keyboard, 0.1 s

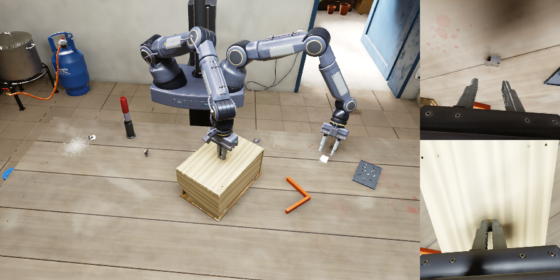R 54 864 862, 0 100 -1, -78 0 62, 7. L 540 972 1005, -26 86 -43, 85 0 -52, 42. Base. Camera 1033, 1 67 74, 100 -1 0

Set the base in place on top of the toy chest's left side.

R> a1 z15
